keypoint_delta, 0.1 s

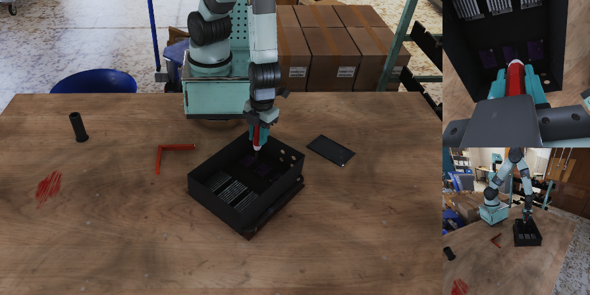R 113 721 833, -1 100 0, -73 0 68, 27. Camera 897, 0 67 74, 100 0 0

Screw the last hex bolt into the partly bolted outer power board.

R500495500480499518520499482
